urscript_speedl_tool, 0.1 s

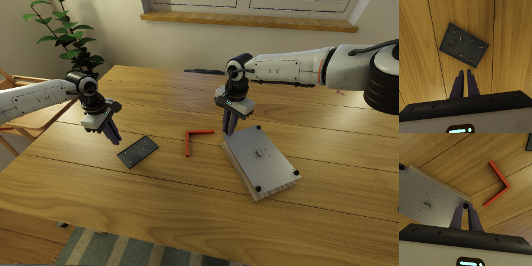R 111 481 423, 0 100 0, -68 0 73, 16. L -338 526 412, 0 100 0, -12 0 -99, 10. Base. Camera 1347, 0 76 65, 100 0 0

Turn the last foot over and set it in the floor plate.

speedl(in_tool([-0.007, 0.008, 0.051, 0.00, 0.00, 0.00]), a=5) # right
rq_move(229) # right
speedl(in_tool([0.000, 0.000, 0.000, 0.00, 0.00, 0.00]), a=5) # left
rq_move(234) # left
set_base([0.000, 0.000, 0.00])
